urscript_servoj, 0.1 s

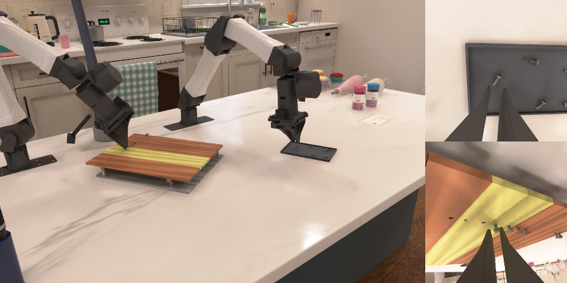R joints 50 -12 136 21 75 -20, 235 -45 817, 15 60 -79, -97 26 1, 10. L joints -9 36 78 61 89 -85, 493 409 794, 10 0 -99, 97 24 10, 13. Camera 1176 -420 1209, -75 55 -37, 60 80 -3
servoj([0.8703, -0.2114, 2.3650, 0.3739, 1.3006, -0.3466]) # right
rq_move(222) # right
servoj([-0.1534, 0.6220, 1.3549, 1.0606, 1.5570, -1.4817]) # left
rq_move(210) # left

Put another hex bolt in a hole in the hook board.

servoj([-0.1418, 0.6408, 1.3208, 1.1109, 1.5638, -1.6078]) # left
